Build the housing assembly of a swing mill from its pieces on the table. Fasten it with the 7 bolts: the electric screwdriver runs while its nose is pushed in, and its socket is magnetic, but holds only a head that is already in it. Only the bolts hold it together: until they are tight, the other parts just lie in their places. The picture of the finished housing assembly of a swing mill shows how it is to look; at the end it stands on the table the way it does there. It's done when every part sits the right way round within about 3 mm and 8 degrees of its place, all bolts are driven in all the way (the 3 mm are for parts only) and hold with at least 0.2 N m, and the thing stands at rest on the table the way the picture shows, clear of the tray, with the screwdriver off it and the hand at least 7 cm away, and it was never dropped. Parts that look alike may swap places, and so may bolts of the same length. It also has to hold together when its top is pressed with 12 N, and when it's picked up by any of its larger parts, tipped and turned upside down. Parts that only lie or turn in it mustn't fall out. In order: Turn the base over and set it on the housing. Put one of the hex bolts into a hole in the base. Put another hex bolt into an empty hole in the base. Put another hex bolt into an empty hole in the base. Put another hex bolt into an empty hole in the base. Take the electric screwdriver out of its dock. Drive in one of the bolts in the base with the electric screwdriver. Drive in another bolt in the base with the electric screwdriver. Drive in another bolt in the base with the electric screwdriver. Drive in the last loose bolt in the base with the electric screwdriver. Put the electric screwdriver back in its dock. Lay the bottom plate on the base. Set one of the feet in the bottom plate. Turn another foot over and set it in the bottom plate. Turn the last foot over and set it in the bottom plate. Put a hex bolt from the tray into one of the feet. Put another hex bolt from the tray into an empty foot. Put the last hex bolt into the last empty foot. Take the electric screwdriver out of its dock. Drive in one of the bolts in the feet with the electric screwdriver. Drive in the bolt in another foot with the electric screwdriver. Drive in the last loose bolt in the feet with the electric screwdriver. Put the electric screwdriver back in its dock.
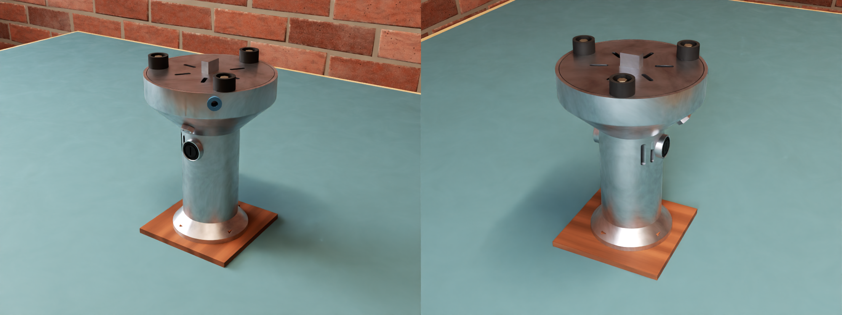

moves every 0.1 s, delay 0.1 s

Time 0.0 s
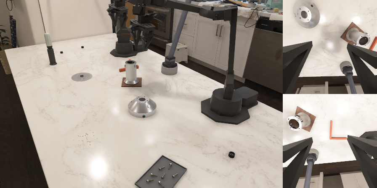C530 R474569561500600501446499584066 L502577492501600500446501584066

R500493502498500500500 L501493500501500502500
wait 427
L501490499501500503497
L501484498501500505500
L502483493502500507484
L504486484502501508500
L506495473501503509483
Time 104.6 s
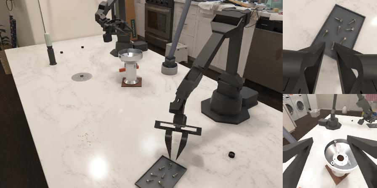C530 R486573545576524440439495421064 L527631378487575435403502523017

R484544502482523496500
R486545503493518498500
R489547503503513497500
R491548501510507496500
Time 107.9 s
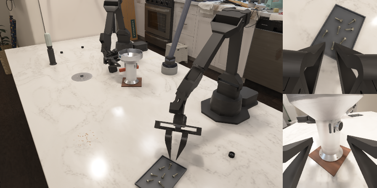C530 R482619542559518421420501440064 L527631378487575436403502523017

R519500475
R518499476499500500500
R516498478
R514497480
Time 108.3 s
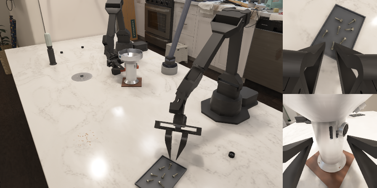C530 R488620535559518421420501440064 L527631378487575436403502523017

R511496483
hold
hold
hold
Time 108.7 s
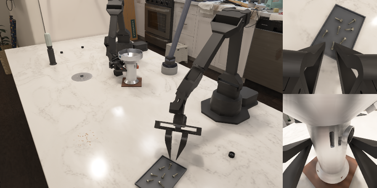C530 R491621532559519422420502440064 L527631378487575436403502523017

R501494495
R501494495498500500460
R501494495498500500460
R501495496498500500460
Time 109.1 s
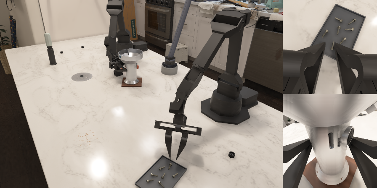C530 R491621531559518421420502440061 L527631378487575436403502523017

R501494496498500500490
R501494496498500500490
R501495496498500500490
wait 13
R501494496
R500484495496500500500
R500470494493500500500
R499462493492499500500
R500457492491498500500
R502461489492493500500
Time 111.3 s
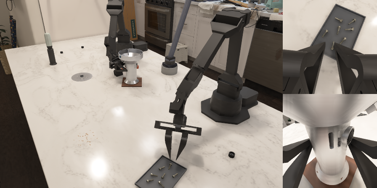C530 R491621531560519422420502440060 L527631378487575436403502523017

R505469487493488500500
R508475486494482499500
R511482486495478499500
R512487486496476499500
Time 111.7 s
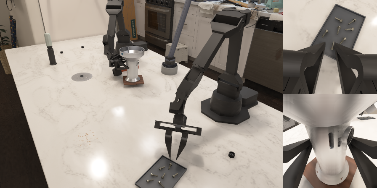C530 R494616529572517432431501427060 L527631378487575436403502523017

R512486485495475500500
R512484485495476499500
R512484486495477499500
R511487489496481499500
